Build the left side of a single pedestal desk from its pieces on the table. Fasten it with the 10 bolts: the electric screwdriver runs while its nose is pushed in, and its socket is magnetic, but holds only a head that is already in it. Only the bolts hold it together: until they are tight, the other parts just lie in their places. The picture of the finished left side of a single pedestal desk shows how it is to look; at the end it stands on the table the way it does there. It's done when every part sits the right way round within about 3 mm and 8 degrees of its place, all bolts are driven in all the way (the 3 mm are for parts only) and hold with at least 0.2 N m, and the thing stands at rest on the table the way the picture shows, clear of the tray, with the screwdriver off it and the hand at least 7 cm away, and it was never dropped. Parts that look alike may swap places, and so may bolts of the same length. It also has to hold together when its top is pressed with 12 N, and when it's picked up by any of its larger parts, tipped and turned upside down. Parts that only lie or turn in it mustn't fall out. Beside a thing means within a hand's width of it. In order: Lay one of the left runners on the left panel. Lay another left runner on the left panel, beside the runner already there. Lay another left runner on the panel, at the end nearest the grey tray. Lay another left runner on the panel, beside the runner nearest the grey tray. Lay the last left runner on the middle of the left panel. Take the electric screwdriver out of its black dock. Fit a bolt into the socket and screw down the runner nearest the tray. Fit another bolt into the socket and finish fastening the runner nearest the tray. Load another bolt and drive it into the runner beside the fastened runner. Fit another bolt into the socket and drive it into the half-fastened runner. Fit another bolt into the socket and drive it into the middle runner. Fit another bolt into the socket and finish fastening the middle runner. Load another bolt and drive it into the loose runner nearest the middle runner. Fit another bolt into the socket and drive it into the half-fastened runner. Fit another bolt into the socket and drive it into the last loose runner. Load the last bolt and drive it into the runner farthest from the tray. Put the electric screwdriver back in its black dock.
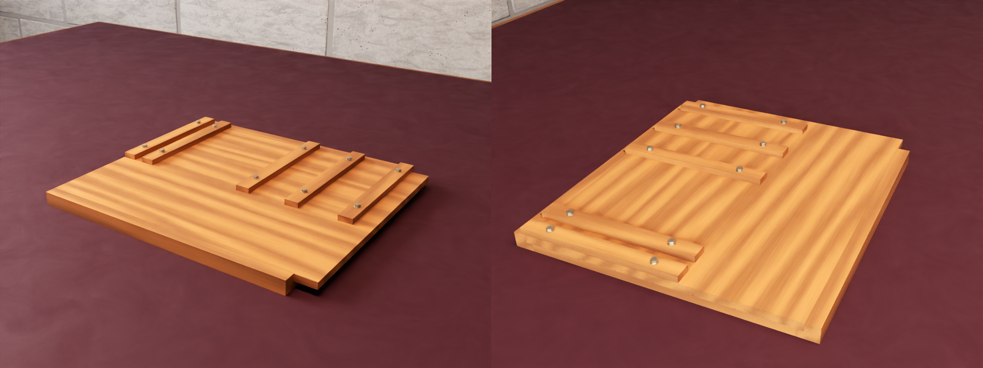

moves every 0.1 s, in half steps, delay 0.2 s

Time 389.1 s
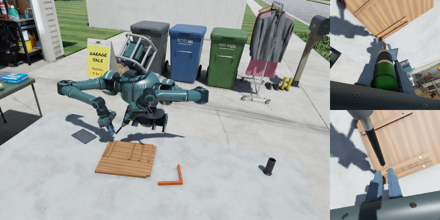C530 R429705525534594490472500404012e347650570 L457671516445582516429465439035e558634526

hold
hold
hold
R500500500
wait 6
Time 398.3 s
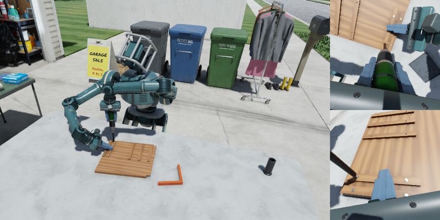C530 R429721510581558513515500401000e351681569 L430681524500600500400500502035e504619521

hold
L500500500
hold
hold
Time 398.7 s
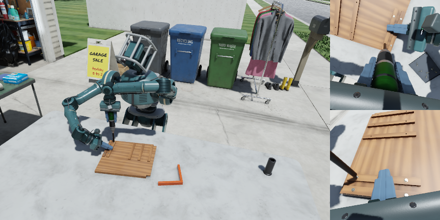C530 R429721510581558513515500401000e351681569 L430681524500600500400500502035e504619521

hold
hold
L500500500
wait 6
L500500500
L501504498
L501504498
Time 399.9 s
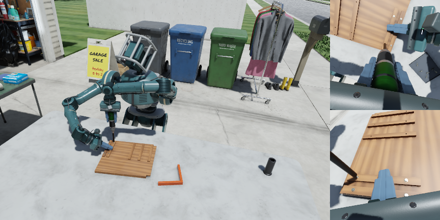C530 R429721510581558513515500401000e351681569 L430681524500600500400500502035e504619521

L500504500
hold
hold
L500500500
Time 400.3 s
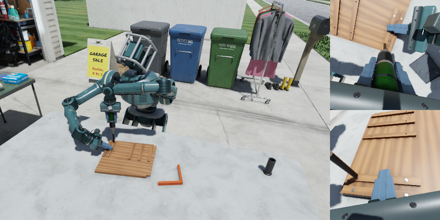C530 R429721510581558513515500401000e351681569 L430683524500600500400500502035e504620521

hold
L500502500
L500506500
L501508498
L501510498
L500510500
hold
